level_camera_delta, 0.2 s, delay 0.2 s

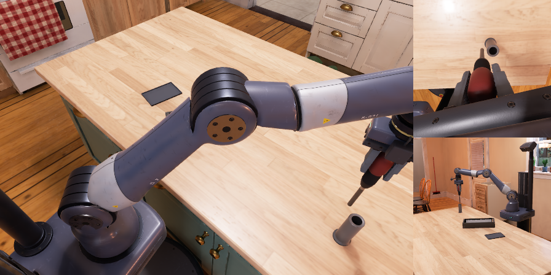R 360 474 343, -1 100 0, 88 0 -48, 34. Base. Camera 748, 0 74 68, 100 0 0

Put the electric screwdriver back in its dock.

R517505471500507499466 B500500500
